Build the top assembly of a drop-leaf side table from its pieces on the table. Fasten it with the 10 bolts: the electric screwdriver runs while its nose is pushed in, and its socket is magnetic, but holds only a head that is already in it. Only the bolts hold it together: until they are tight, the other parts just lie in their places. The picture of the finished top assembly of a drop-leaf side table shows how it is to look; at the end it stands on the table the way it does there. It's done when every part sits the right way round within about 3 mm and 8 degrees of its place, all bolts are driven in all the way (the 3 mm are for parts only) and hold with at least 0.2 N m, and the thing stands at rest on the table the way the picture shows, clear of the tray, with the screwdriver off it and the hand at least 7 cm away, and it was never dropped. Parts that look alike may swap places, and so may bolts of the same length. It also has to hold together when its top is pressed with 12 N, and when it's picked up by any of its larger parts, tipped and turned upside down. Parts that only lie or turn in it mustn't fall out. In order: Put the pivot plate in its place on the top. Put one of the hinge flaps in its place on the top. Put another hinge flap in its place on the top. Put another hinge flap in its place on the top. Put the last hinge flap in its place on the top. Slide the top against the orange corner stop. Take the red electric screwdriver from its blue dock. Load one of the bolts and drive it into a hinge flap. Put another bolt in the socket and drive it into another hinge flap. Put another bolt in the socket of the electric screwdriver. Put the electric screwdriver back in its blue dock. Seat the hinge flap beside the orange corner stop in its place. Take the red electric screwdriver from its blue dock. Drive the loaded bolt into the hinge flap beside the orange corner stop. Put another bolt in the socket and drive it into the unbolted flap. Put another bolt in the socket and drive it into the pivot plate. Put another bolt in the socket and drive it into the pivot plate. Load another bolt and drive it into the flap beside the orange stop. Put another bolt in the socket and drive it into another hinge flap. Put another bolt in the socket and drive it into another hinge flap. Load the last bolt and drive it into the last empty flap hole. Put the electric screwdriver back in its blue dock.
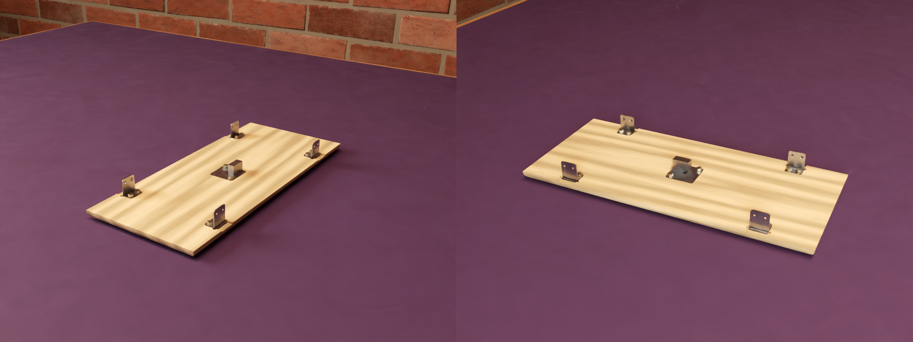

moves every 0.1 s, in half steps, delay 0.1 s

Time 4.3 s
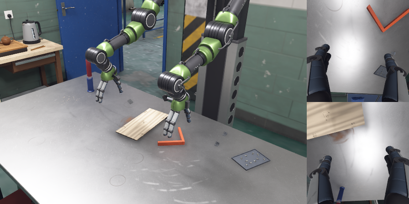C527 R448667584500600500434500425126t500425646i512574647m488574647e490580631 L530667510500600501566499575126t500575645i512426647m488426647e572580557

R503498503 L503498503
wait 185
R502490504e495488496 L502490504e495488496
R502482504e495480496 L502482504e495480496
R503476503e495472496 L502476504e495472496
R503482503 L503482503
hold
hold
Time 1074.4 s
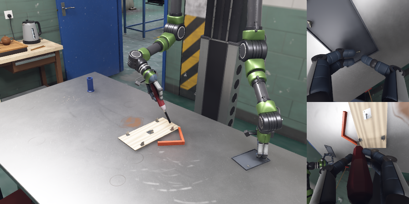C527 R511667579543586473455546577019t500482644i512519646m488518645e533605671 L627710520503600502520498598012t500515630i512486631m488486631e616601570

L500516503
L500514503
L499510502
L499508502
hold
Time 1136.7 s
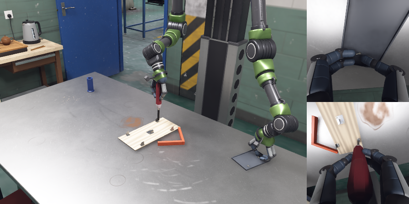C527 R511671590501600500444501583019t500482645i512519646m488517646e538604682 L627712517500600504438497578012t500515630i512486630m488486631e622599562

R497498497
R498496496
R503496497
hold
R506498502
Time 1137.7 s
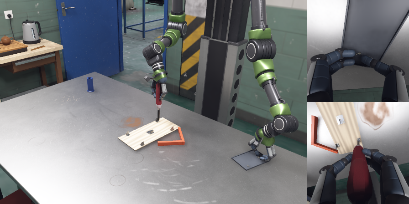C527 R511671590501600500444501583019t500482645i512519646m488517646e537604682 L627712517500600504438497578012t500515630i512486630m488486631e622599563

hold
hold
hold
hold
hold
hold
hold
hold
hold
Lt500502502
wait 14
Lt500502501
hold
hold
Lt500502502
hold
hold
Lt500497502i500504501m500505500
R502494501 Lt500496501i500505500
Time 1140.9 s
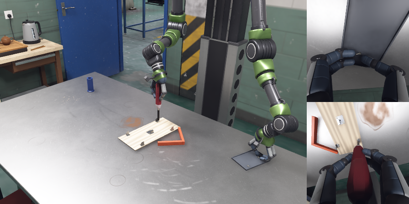C527 R511671590501600500444501583019t500482645i512519646m488517646e537604682 L627712517500600504438497578012t500515629i512486630m488486631e622599562

R502492501 Lt500495501i500505500m500505500
Lt500495500i500505500m500505500
Lt500496501i500505500m500505500
R500498503 L502504501t500496501i500505500
Lt500499500i500501500m500501499
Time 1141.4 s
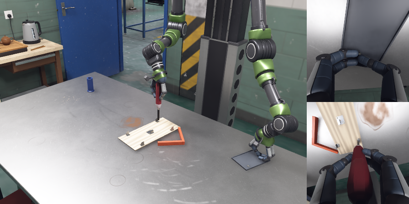C527 R511670590501600500444501583019t500482645i512519646m488517646e537604682 L627712517501600504438497578000t500508629i512493630m488494631e622599563

Lt500498499i500502499m500503498
Lt500496498i500503498m500505498
Lm500505498
Li500503499
L500496503
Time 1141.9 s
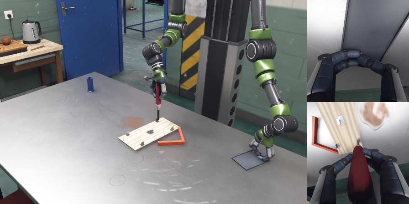C527 R511671590501600500444501583019t500482645i512519646m488517646e537604682 L627712517501600504438497578000t500505627i512495629m488497630e622599562

L500492503
L500484503
L500478503
L499470502t500497498
L499468502
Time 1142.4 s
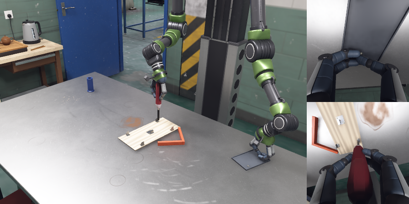C527 R511671590501600500444501583019t500482645i512519646m488517646e538604682 L627710517501600504438497579000t500505628i512496630m488497630e621600565

L499474502
hold
L500494503t500498500
Lt500499500i500501499m500502499
hold
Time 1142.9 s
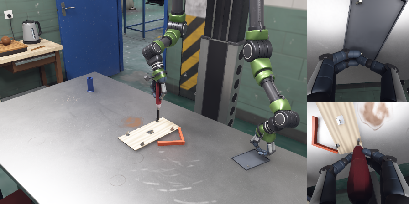C527 R511671590501600500444501583019t500482645i512519646m488517646e538604682 L627706516501600504438498579000t500504627i512497630m488497630e620601569

Li500501499
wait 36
Rm500484494
hold
hold
hold
hold
hold
hold
hold
hold
hold
hold
hold
hold
hold
hold
hold
hold
hold
hold
hold
hold
hold
hold
hold
hold
hold
hold
hold
hold
hold
hold
R500498503
R500500503
hold
R502500501
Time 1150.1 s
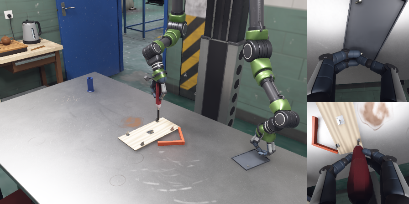C527 R511671590501600500444501583019t500482645i512519646m488517646e538604682 L627706517501600504438497579000t500504627i512497630m488497630e620601569

R500500500
hold
R502498501
R503498503
hold
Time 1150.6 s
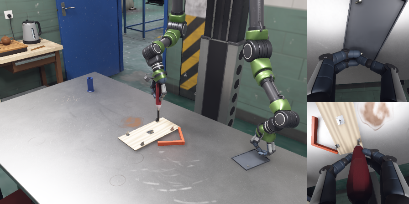C527 R511671590501600500444501583019t500482645i512519646m488517646e537604682 L627706517501600504438497579000t500504627i512497630m488497630e620601569

R502498504
R500498506
R498498506
R496498505
R496498502
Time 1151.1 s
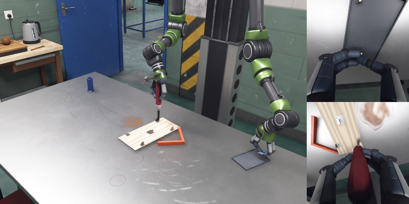C527 R511671590501600500444501583019t500482645i512519646m488517646e538604682 L627706517501600504438497579000t500504627i512497630m488497630e620601569

R498500499
R500500497
R504498498
R504498501
R506498505
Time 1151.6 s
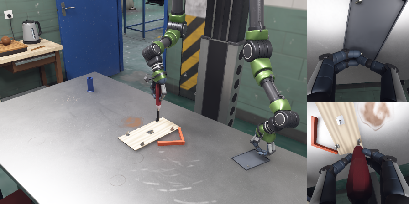C527 R511672589501600500444501583019t500482645i512519646m488517646e537604681 L627706517501600504438497579000t500504627i512497630m488497630e620601569

R503498505
R499498504
hold
hold
hold
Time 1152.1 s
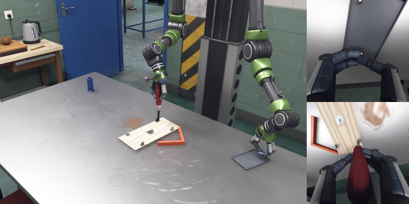C527 R511672590501600500444501583019t500482645i512519646m488517646e537604682 L627706517501600504438497579000t500504627i512497630m488497630e620601569

hold
hold
hold
hold
Rm500484493
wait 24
R500498503
R500502503
R500506503
R500510503
R500512503
R500512503m500485494
hold
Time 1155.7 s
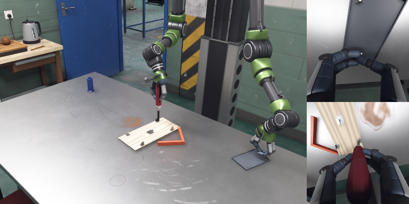C527 R511673590501600499444501583019t500482645i512518646m488517645e537604682 L627706517501600504438497579000t500504627i512497630m488497630e620601569

Ri500483494
R502508504
R502510504
hold
R500510506
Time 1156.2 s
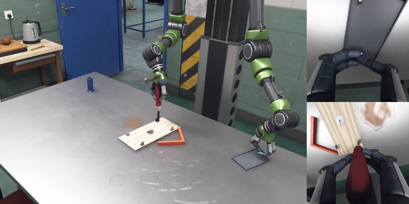C527 R511673589501600499444501583019t500482645i512518646m488517645e537604681 L627706517501600504438497579000t500504627i512497630m488497630e620601569

R500510506
R500512506
R500512506
R500512506
R500514506
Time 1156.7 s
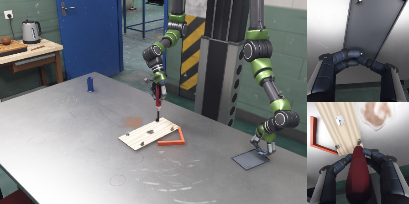C527 R511674589501600499444501583019t500482645i512518646m488517645e537604681 L627706517501600504438497579000t500504627i512497630m488497630e620601569

hold
R502514507
R502514507
hold
R500516506
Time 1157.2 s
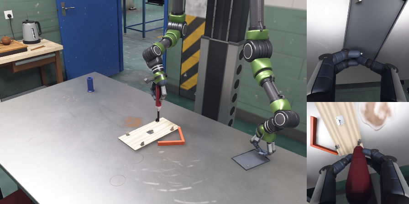C527 R511674589501600499444501583019t500482644i512518646m488517645e537604681 L627706517501600504438497579000t500504627i512497630m488497630e620601569

hold
hold
hold
hold
hold
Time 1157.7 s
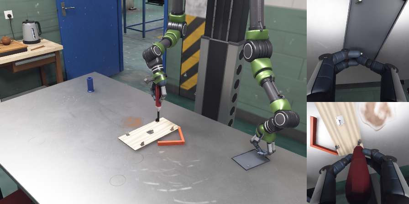C527 R511674589501600499444501583019t500482644i512518646m488517645e537604681 L627706517501600504438497579000t500504627i512497630m488497630e620601569

hold
hold
hold
hold
hold
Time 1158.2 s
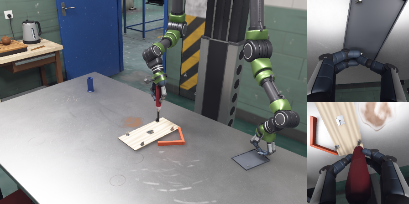C527 R511674589501600499444501583019t500482644i512518646m488517645e537604681 L627706517501600504438497579000t500504627i512497630m488497630e620601569

hold
hold
hold
Rm500485495
hold
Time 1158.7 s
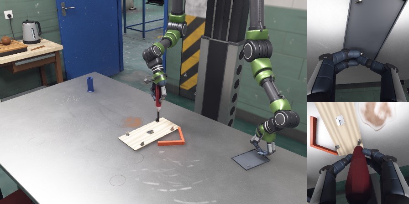C527 R511674589501600499444501583019t500482644i512518646m488517645e537604681 L627706517501600504438497579000t500504627i512497630m488497630e620601569

hold
hold
hold
hold
hold
